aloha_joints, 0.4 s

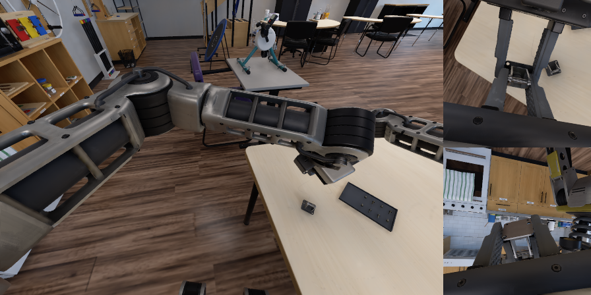R joints 73 56 -88 78 -32 87 57, 412 -200 184, -38 82 -43, -80 -53 -30, 39. L joints 89 -12 -93 90 -122 81 44, 400 -191 202, 48 -23 -85, -79 -53 -31, 25. Torso joints 402. Base. Head 5 45. Camera 121 7 518, 70 6 -71, 9 -100 0
[1.554, -0.202, -1.615, 1.567, -2.137, 1.405, 0.769, 0.22, 1.279, 0.976, -1.540, 1.353, -0.555, 1.513, 0.996, 0.35, 0.402, 0.000, 0.000, 0.000, 0.089, 0.785]

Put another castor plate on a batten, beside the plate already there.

[1.552, -0.202, -1.616, 1.565, -2.137, 1.403, 0.767, 0.00, 1.279, 0.975, -1.539, 1.351, -0.555, 1.513, 0.996, 0.55, 0.402, 0.000, 0.000, 0.000, 0.088, 0.785]
